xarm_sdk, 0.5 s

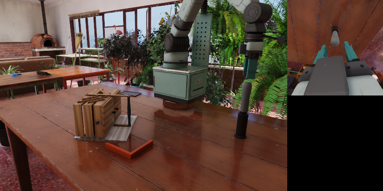R 177 437 1029, 0 -1 -100, -89 -46 0, 58. Camera 1039 683 1165, -70 -66 -27, -68 73 -1
arm.set_servo_cartesian([177.3, 437.3, 1028.7, 179.9, -0.6, -62.3])
arm.set_gripper_position(521)

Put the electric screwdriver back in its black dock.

arm.set_servo_cartesian([177.3, 436.8, 1047.0, 179.8, -0.8, -62.3])
